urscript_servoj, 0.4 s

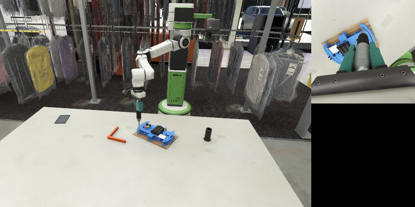R joints 55 78 -90 74 78 -87 -116, 909 -267 209, 0 0 -100, -71 -71 0, 31. Torso joints 499. Base. Camera 1980 -78 810, -88 -7 -46, -8 100 2
servoj([0.9671, 1.3548, -1.5723, 1.2892, 1.3673, -1.5104, -2.0282])
rq_move(170)
set_torso([0.499])
set_base([0.000, 0.000, 0.0000])

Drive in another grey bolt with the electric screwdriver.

servoj([0.9714, 1.3479, -1.5774, 1.2937, 1.3583, -1.5011, -2.0259])
rq_move(255)
